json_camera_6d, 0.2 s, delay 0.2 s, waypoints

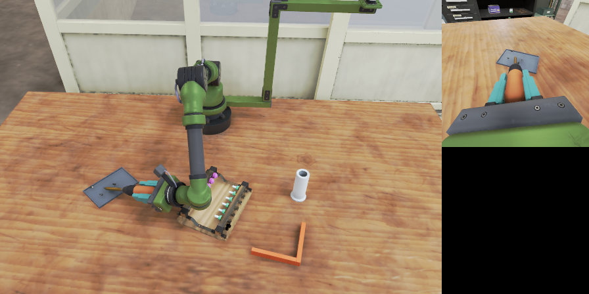R -233 130 1060, -82 1 58, 36 -77 53, 32. Camera 884, 0 -74 -68
{"arm": {"position": [-0.233, 0.130, 1.060], "rotation": [-0.451, -0.640, -0.623, 0.363, -0.769, 0.527], "gripper": 0.032}}

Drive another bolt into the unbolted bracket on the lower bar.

{"arm": {"position": [-0.249, 0.126, 1.064], "rotation": [-0.460, -0.646, -0.609, 0.362, -0.763, 0.535], "gripper": 0.016}}
